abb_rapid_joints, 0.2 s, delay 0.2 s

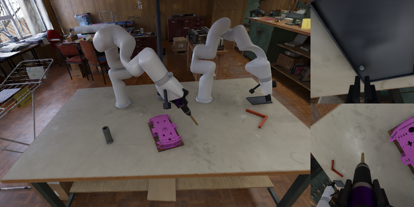R joints 18 18 19 92 25 60 44, 518 88 290, -8 51 -86, -37 -82 -45, 31. L joints 25 -31 -112 143 -83 21 -121, 158 762 46, 10 35 -93, -97 26 0, 6. Camera 1165 10 724, -83 -6 -55, -2 100 -8
T_ROB_R: MoveAbsJ [17.7,18.4,18.8,91.7,25.4,59.6,44.4], vmax, fine, tool0;
T_ROB_R: g_MoveTo 31.1;
T_ROB_L: MoveAbsJ [25.5,-30.7,-112.5,143.1,-83.5,20.9,-121.4], vmax, fine, tool0;
T_ROB_L: g_MoveTo 6.0;

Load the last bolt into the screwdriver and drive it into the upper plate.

T_ROB_R: MoveAbsJ [17.6,18.3,18.9,91.7,25.5,59.6,44.3], vmax, fine, tool0;
T_ROB_R: g_MoveTo 0.0;
T_ROB_L: MoveAbsJ [25.4,-31.6,-111.4,142.6,-78.6,23.6,-124.8], vmax, fine, tool0;
T_ROB_L: g_MoveTo 10.0;
